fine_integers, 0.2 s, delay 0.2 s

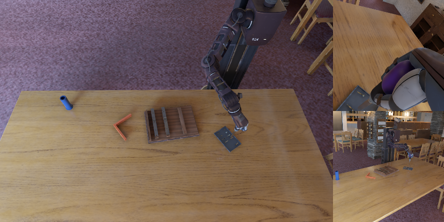R 615 -188 192, -9 11 -99, 79 61 0, 22, tips 13 22 104, 19 56 105, 5 58 104, -8 36 47, -18 35 43. Base. Camera 1120 -623 1180, -52 4 -85, 4 100 2
61541,-18773,19245,-13280,-26971,-922,2196,1323,2211,10437,1897,5551,10462,478,5784,10420,-837,3572,4712,-1840,3547,4275,0,0,0

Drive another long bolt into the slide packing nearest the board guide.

61783,-18220,16768,-13064,-27058,-915,729,1360,3785,9943,1848,5155,10364,543,4986,10122,-846,3506,4743,-1814,3550,4274,4,-20,0
